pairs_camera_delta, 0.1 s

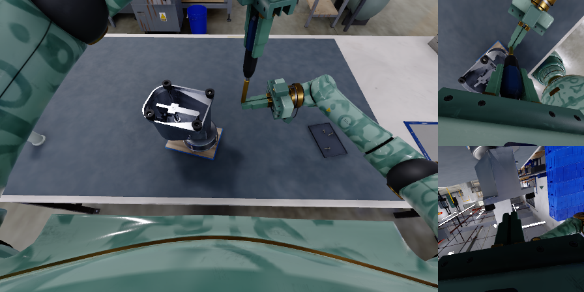R 78 -124 493, -99 14 10, 8 88 -46, 2. L 70 -204 338, -1 47 88, 37 82 -43, 28. Base. Head 1 62. Camera 1349, 0 -46 -89

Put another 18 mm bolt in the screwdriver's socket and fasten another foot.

R: position x=+0 y=+0 z=-1 rotation rx=+0.0 ry=-0.1 rz=+0.0 grip=-2 | L: position x=-2 y=+0 z=-1 rotation rx=+0.5 ry=+3.0 rz=+4.6 grip=-10 | base forward=+0 left=+0 turn_left=+0.0
